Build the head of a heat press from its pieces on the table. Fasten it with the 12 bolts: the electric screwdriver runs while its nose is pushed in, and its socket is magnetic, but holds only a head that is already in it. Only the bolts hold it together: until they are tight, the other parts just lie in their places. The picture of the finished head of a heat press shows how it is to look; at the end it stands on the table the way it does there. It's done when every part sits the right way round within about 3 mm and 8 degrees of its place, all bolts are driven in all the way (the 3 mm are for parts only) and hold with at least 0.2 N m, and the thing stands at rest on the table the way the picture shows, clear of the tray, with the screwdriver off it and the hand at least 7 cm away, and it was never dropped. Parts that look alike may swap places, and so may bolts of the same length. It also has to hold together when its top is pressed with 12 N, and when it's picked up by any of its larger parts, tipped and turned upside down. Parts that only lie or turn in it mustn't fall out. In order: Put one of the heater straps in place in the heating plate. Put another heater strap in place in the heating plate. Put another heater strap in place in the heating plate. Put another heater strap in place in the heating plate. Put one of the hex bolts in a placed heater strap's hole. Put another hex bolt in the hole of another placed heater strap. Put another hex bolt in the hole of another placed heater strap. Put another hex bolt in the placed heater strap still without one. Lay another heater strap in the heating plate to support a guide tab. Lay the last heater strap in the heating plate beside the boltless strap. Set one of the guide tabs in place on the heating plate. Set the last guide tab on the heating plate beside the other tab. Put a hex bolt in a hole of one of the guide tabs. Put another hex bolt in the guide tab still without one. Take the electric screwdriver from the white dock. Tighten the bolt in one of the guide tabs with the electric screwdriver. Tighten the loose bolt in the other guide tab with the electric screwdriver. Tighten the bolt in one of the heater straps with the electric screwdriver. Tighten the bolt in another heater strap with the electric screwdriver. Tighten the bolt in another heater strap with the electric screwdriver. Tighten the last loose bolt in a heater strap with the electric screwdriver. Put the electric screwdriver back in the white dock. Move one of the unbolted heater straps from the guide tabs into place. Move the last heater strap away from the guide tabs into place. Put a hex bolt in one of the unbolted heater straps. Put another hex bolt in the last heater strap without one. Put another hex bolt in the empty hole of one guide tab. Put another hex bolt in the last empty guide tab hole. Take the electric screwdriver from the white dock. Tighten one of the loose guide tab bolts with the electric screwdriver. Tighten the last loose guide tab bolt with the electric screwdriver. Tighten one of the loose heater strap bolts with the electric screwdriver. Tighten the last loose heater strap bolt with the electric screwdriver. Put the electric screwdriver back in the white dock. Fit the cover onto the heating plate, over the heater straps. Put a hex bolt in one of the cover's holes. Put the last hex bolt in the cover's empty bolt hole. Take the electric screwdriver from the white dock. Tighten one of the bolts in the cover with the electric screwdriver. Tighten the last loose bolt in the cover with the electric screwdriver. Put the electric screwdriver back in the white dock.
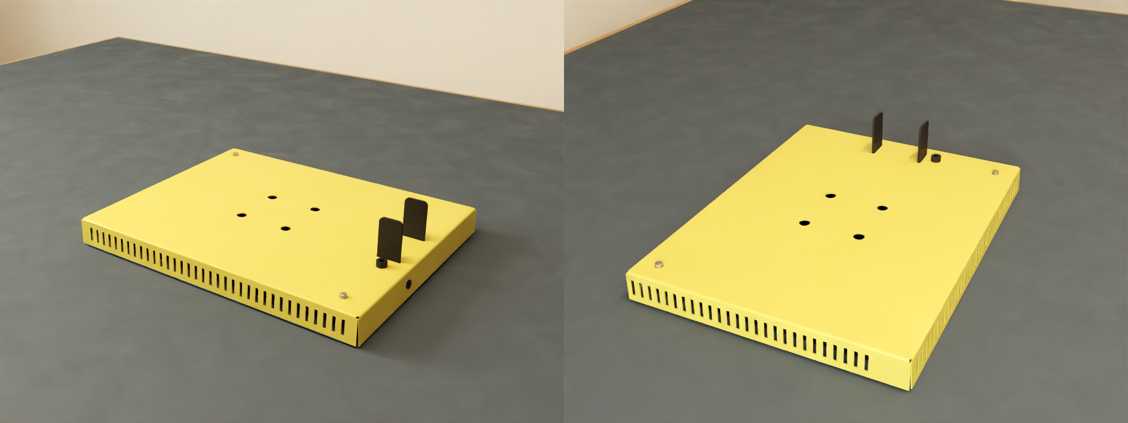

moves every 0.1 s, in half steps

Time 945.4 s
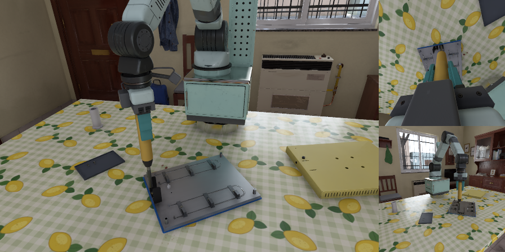C528 R471577392500600500463500593031e504468447

R500522500
R500516500
R499508498
R502506499
R500504500
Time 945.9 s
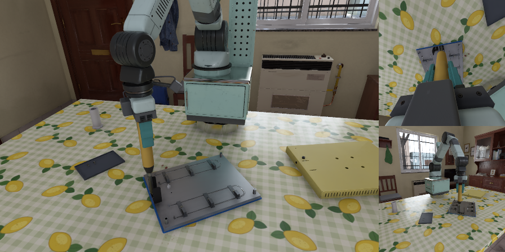C528 R472582392500600500463500593031e504470445

R500506500
R500508500
R500510500
hold
R500508500
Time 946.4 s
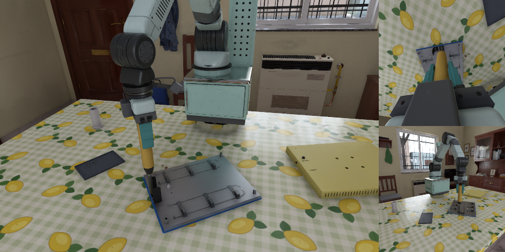C528 R472582392500600500463500593031e503471445

hold
hold
hold
hold
hold
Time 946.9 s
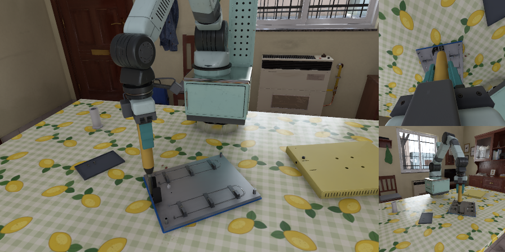C528 R472583392500600501463500593031e503471444

hold
R500506500
hold
R500508500
R499510503
